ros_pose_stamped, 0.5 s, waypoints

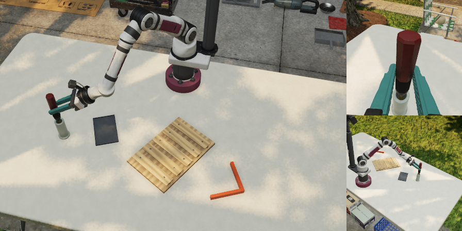R 438 -426 175, 25 -87 -43, -96 -27 0, 28. Camera 1216 227 1241, -62 -14 -77, -23 97 1
pose: {position: {x: 0.4378, y: -0.4260, z: 0.1747}, orientation: {x: 0.673, y: -0.511, z: 0.427, w: 0.322}}
gripper: {position: 0.0275}

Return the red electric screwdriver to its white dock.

pose: {position: {x: 0.4372, y: -0.4252, z: 0.1546}, orientation: {x: 0.674, y: -0.510, z: 0.427, w: 0.321}}
gripper: {position: 0.0000}
